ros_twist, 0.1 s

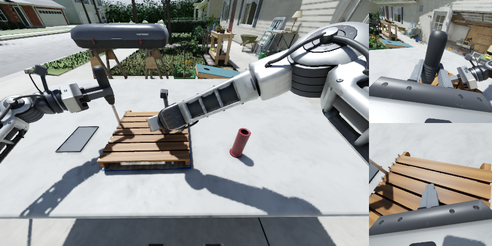R 532 110 69, 66 41 -63, 53 -85 0, 0. L 542 274 211, 65 -76 -2, -76 -65 0, 34. Base. Head 0 40. Camera 125 0 403, 77 0 -64, 0 -100 0

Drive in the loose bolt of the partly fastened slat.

right_twist: {linear: {x: -0.003, y: -0.002, z: -0.010}, angular: {x: 0.00, y: 0.00, z: 0.00}}
right_gripper: {position: 0.000}
left_twist: {linear: {x: -0.022, y: -0.005, z: 0.019}, angular: {x: 0.00, y: 0.00, z: 0.00}}
left_gripper: {position: 0.024}
cmd_vel: {linear: {x: 0.000, y: 0.000}, angular: {z: 0.00}}
head: {pan: 0.00, tilt: 0.00}
